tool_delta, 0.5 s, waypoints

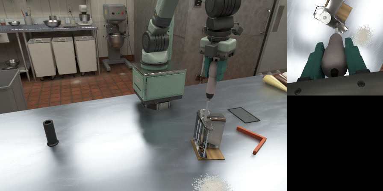R 241 223 618, 10 99 10, 66 1 -75, 35. Camera 579, 1 44 90, 100 -1 0

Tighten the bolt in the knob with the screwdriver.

R514489484499501501491
